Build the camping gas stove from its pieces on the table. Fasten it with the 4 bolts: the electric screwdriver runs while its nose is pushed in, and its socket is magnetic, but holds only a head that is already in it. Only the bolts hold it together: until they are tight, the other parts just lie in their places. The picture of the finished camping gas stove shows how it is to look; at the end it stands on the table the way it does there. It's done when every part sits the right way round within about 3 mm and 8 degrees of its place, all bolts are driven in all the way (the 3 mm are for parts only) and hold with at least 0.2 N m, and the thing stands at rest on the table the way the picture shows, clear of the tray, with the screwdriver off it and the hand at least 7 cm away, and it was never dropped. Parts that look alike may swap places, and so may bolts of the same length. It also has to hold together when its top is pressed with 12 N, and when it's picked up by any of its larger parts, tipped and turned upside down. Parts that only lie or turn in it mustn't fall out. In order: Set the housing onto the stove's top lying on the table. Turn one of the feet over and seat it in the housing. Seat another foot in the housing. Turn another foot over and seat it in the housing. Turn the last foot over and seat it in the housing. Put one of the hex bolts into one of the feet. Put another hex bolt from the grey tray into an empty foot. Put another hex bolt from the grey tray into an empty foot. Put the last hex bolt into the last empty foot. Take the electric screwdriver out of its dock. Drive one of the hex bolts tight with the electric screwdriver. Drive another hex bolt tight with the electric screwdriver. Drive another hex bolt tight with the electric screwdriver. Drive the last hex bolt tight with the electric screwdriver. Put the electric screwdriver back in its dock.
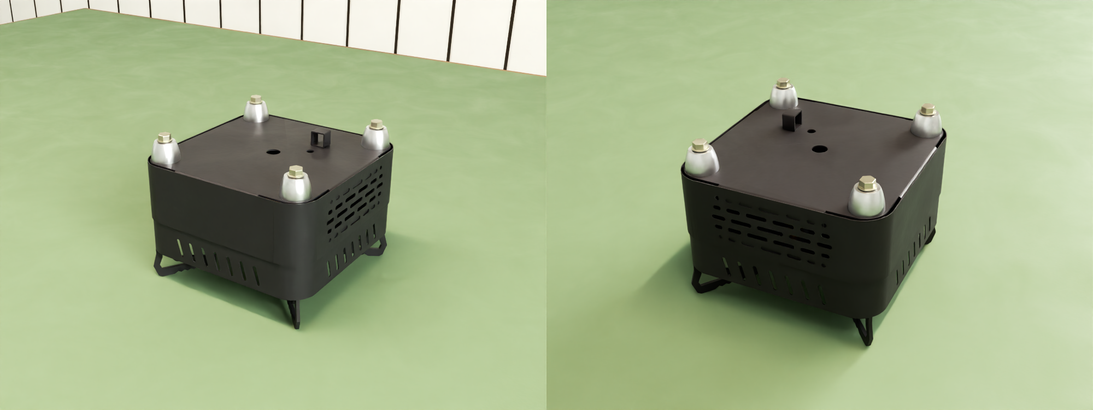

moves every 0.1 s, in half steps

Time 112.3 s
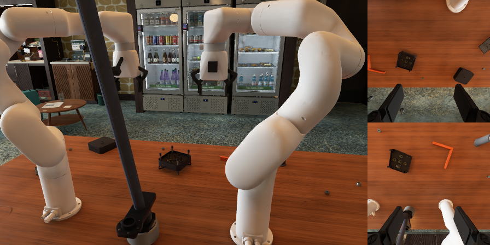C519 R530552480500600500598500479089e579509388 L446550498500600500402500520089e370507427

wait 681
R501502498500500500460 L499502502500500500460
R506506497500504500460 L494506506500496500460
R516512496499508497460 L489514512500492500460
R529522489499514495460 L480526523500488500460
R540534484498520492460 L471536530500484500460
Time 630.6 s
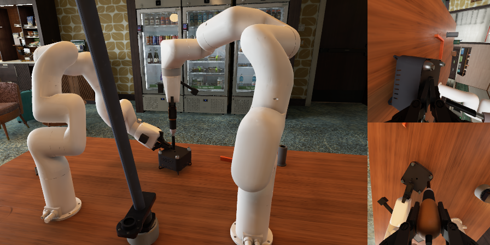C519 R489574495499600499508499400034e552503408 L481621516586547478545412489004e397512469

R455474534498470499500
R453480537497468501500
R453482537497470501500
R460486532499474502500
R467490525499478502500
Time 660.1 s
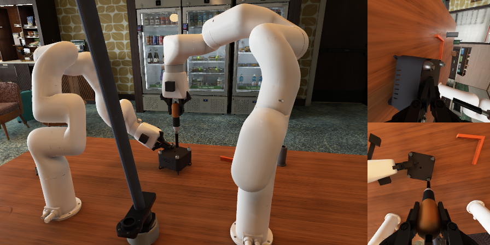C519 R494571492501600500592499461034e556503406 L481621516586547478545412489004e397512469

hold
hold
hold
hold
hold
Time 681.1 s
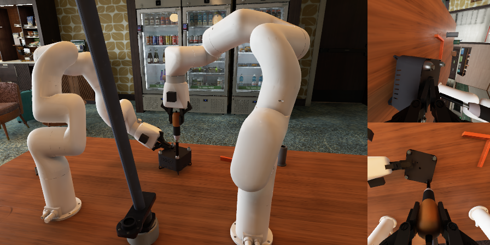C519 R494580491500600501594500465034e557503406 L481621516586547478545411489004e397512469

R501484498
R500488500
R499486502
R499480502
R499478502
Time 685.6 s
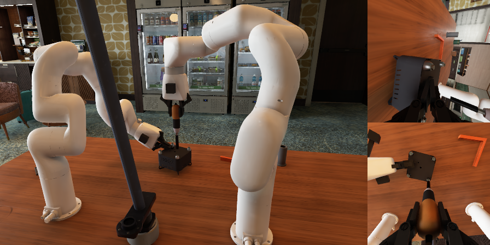C519 R494573492501600500594499465034e556503406 L481621516586547478545411489004e397512469

hold
hold
hold
hold
hold
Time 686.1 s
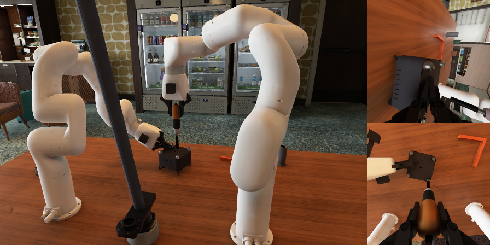C519 R494573492501600500594499465034e556503406 L481621516586547478545411489004e397512469

hold
hold
hold
hold
hold
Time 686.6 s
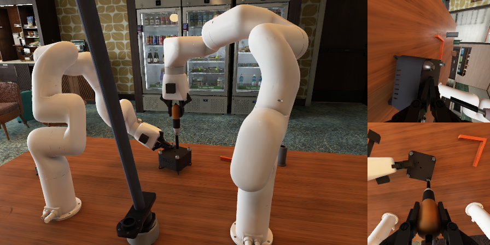C519 R494573492501600500594499465034e556503406 L481621516586547478545411489004e397512469

hold
hold
hold
hold
hold
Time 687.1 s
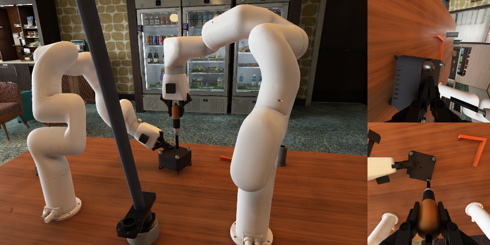C519 R494573492501600500594499465034e556503406 L481621516586547478545411489004e397512469

hold
hold
hold
hold
hold
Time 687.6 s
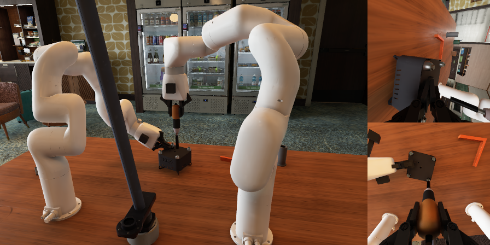C519 R494573492501600500594499465034e556503406 L481621516586547478545411489004e397512469

hold
hold
hold
hold
hold
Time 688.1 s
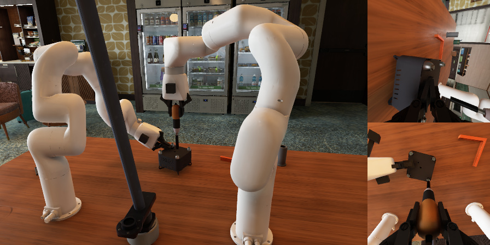C519 R494573492501600500594499465034e556503406 L481621516586547478545411489004e397512469

hold
hold
hold
hold
hold
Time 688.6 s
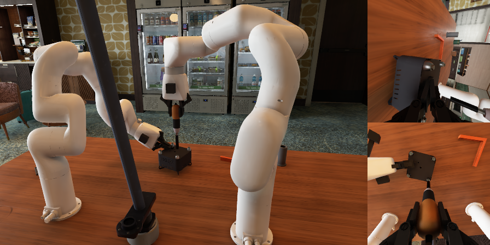C519 R494573492501600500594499465034e556503406 L481621516586547478545411489004e397512469

hold
hold
hold
hold
hold
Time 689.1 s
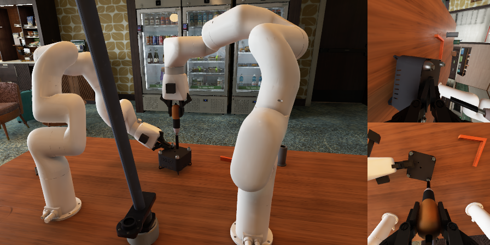C519 R494573492501600500594499465034e556503406 L481621516586547478545411489004e397512469

hold
hold
hold
hold
hold
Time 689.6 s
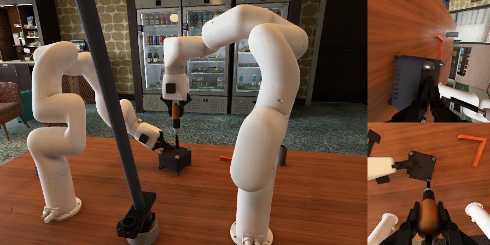C519 R494573492501600500594499465034e556503406 L481621516586547478545411489004e397512469

hold
hold
hold
hold
hold
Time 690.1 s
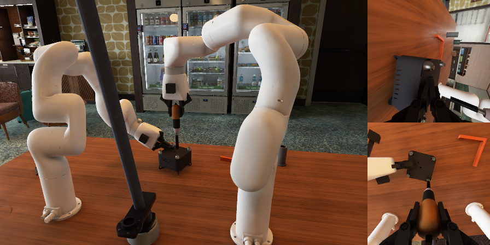C519 R494573492501600500594499465034e556503406 L481621516586547478545411489004e397512469

hold
hold
hold
hold
hold
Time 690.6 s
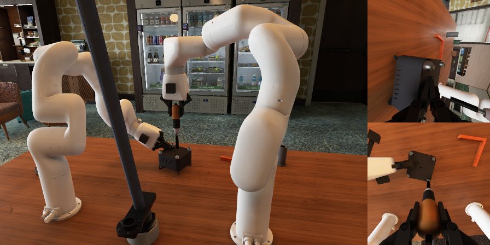C519 R494573492501600500594499465034e556503406 L481621516586547478545411489004e397512469

hold
hold
hold
hold
hold
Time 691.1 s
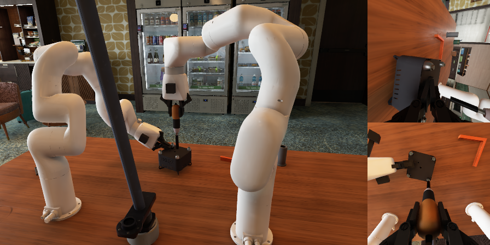C519 R494573492501600500594499465034e556503406 L481621516586547478545411489004e397512469

hold
hold
hold
hold
hold
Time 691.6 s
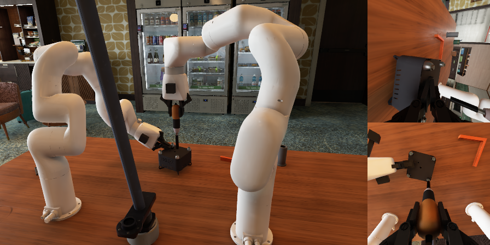C519 R494573492501600500594499465034e556503406 L481621516586547478545411489004e397512469

hold
hold
hold
hold
hold
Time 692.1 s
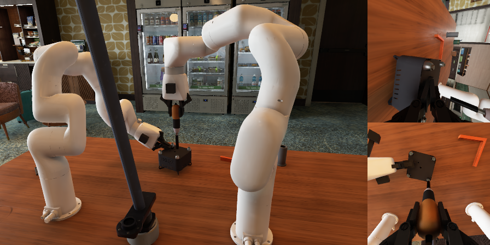C519 R494573492501600500594499465034e556503406 L481621516586547478545411489004e397512469

hold
hold
hold
hold
hold
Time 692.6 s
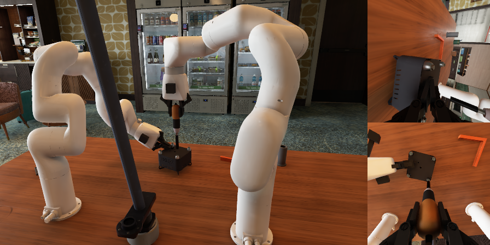C519 R494573492501600500594499465034e556503406 L481621516586547478545411489004e397512469

hold
hold
hold
hold
hold
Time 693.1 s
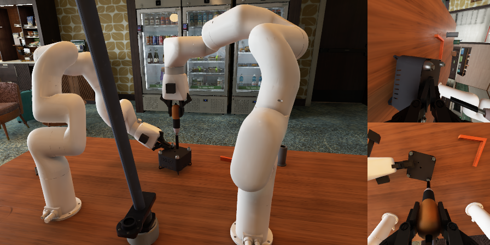C519 R494573492501600500594499465034e556503406 L481621516586547478545411489004e397512469

hold
hold
hold
hold
hold
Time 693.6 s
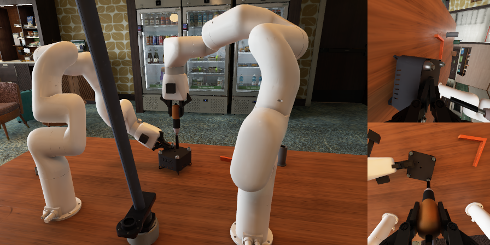C519 R494573492501600500594499465034e556503406 L481621516586547478545411489004e397512469

hold
hold
hold
hold
hold
